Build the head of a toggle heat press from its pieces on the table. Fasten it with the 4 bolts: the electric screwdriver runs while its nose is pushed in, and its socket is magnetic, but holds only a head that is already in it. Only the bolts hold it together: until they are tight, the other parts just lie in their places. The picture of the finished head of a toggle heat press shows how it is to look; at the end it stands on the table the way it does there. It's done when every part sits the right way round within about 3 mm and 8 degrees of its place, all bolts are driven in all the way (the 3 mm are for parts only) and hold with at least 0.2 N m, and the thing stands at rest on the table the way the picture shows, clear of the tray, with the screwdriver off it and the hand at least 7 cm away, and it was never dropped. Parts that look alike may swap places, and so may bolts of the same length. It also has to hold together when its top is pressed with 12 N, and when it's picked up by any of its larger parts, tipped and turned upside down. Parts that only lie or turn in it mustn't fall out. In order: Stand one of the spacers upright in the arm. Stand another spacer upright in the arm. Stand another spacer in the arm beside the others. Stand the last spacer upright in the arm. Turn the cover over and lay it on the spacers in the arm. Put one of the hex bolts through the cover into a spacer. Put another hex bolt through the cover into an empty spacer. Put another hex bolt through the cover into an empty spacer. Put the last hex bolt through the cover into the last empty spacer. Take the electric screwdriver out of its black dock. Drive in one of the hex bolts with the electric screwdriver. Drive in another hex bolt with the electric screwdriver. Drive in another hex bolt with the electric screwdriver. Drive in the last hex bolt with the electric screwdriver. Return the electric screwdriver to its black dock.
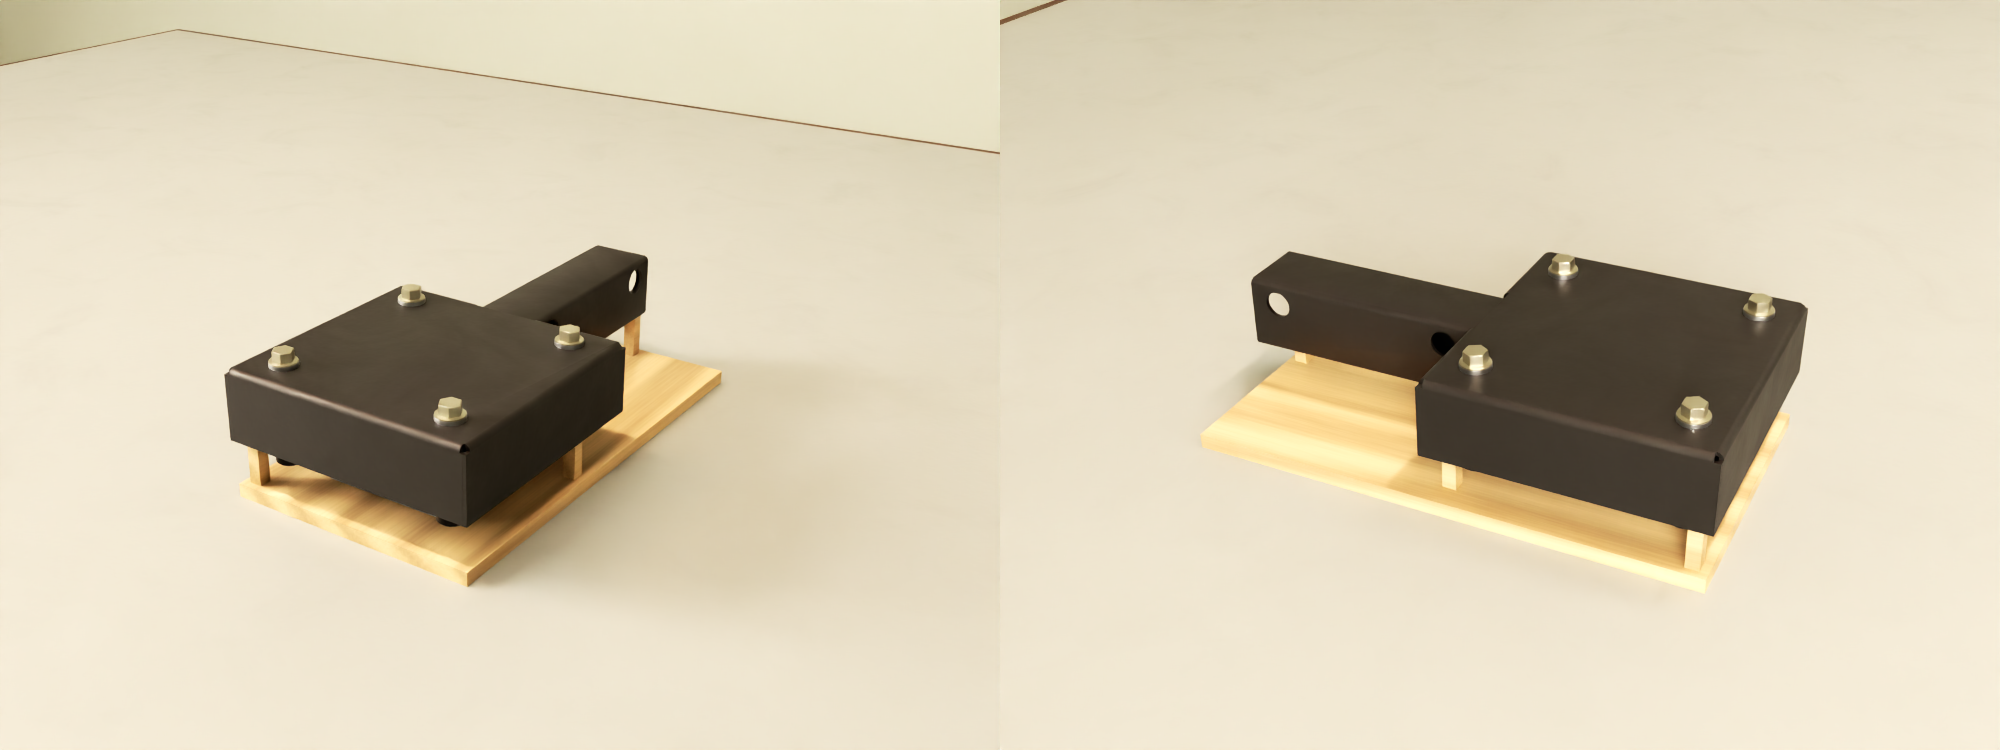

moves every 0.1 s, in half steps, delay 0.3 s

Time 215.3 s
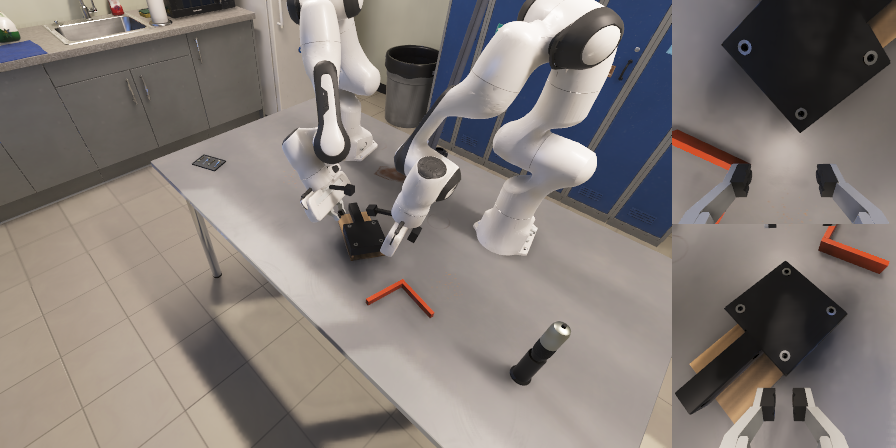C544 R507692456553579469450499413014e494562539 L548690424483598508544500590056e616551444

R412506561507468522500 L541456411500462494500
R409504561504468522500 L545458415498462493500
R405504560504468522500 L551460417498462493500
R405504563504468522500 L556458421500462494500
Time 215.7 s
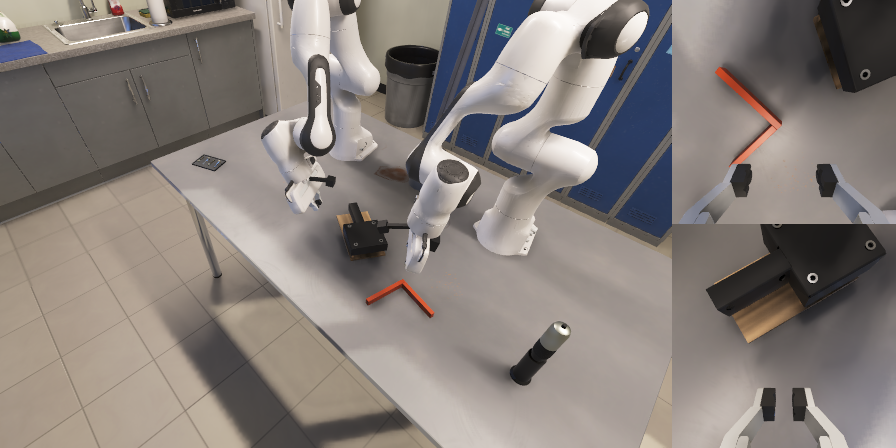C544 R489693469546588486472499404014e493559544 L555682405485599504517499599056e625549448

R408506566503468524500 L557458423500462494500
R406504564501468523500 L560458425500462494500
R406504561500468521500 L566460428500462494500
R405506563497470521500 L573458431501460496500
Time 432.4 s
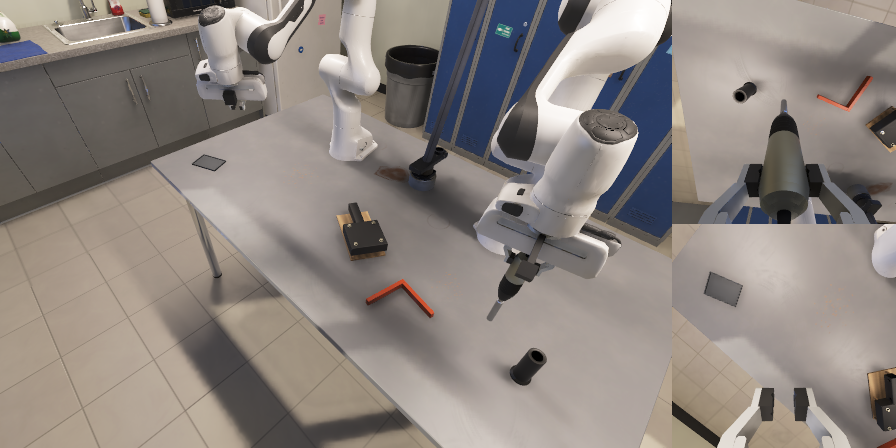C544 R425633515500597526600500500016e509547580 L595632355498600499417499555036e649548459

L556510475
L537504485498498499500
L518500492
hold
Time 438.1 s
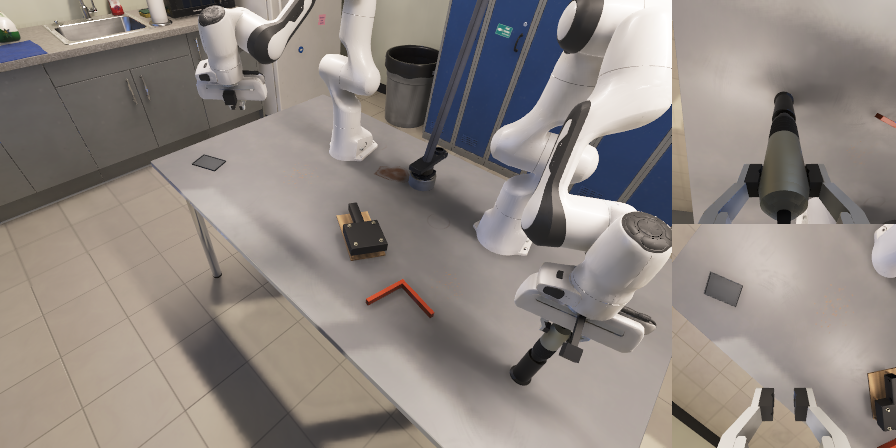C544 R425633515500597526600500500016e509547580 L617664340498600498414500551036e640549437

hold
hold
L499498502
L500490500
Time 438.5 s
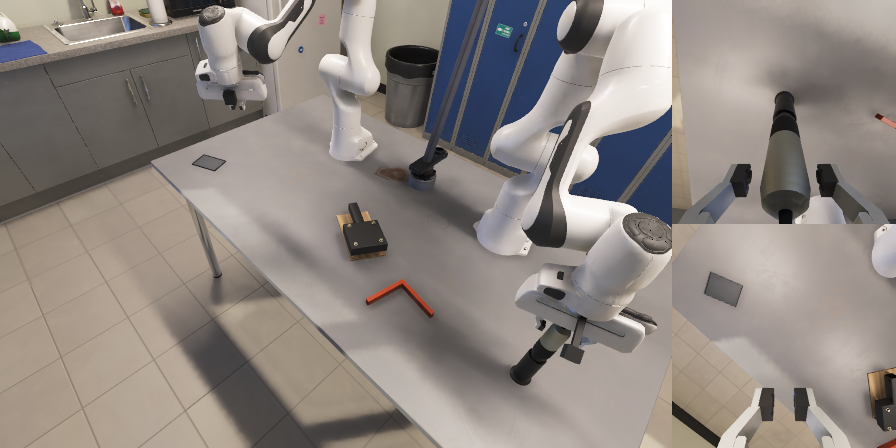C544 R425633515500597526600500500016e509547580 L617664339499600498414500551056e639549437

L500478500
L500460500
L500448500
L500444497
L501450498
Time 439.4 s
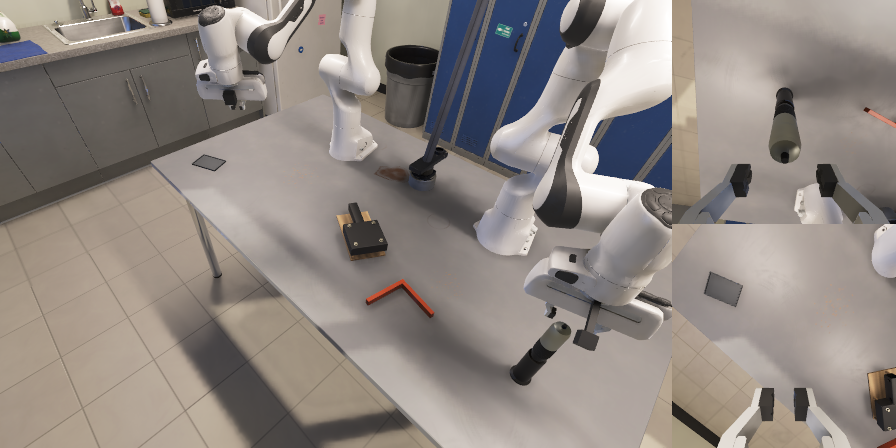C544 R425633515500597526600500500016e509547580 L617651339499600498414500551056e644548444

hold
hold
hold
hold
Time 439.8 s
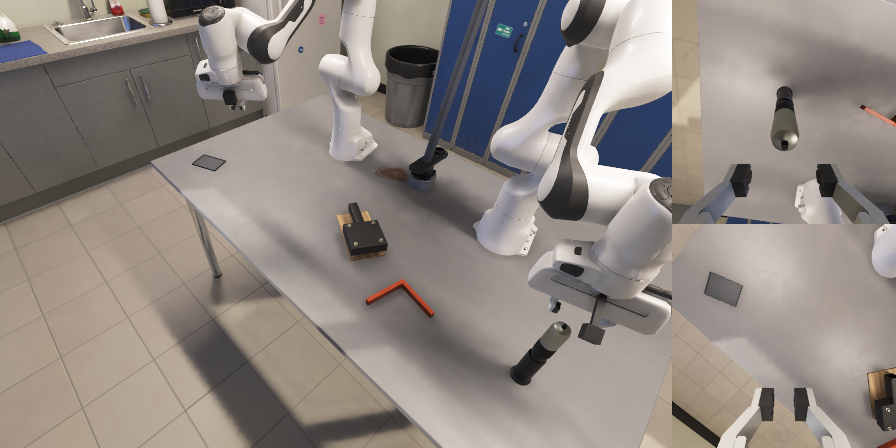C544 R425633515500597526600500500016e509547580 L617648339499600498414500551056e645547446

hold
hold
hold
hold
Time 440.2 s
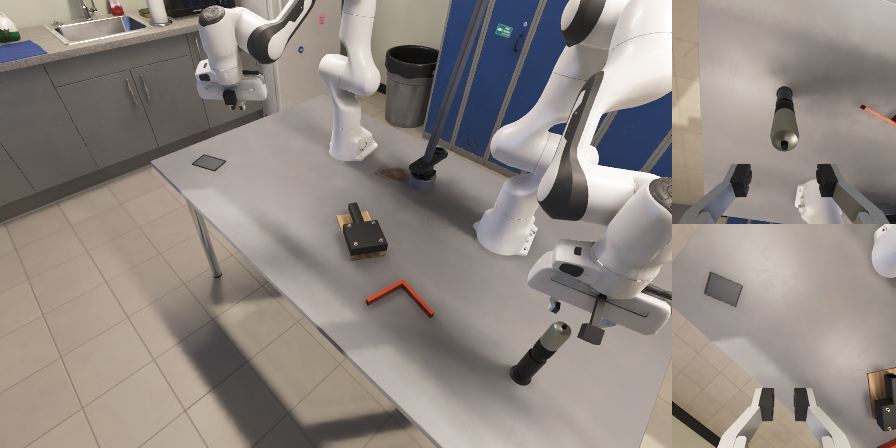C544 R425633515500597526600500500016e509547580 L617648340499600498414500551056e645547446

hold
hold
hold
hold
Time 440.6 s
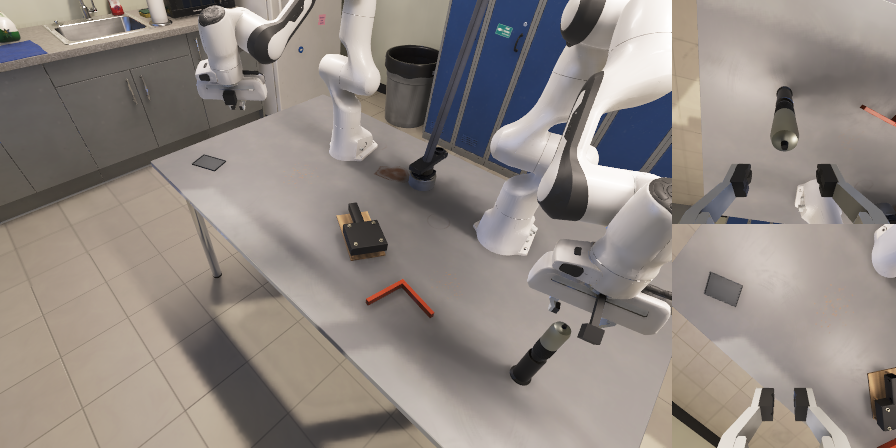C544 R425633515500597526600500500016e509547580 L617648340499600498414500551056e645547446

done
